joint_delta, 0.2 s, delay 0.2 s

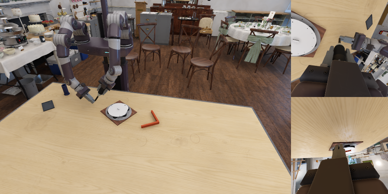R joints -9 68 39 70 102 45 5, 418 22 55, 8 71 -70, -99 12 0, 2. L joints 9 48 28 86 53 44 -64, 438 124 181, -8 -57 -82, -12 -81 58, 37. Torso joints 834. Base. Camera 1240 593 782, -79 -15 -59, -20 98 2

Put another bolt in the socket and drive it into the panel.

R495492495504496498512501 L501499500501499501500490 B500500500
